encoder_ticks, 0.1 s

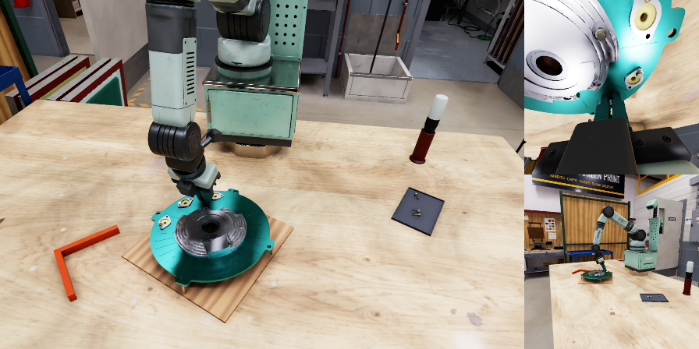R joints 9 52 1 114 2 35 5, 342 -74 63, -36 9 -93, -26 -97 1, 8. Camera 916 107 600, -78 -6 -62, -11 99 3
2151,2641,2055,3343,2075,2452,2101,8

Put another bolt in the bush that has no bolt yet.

2151,2641,2055,3343,2075,2451,2101,22
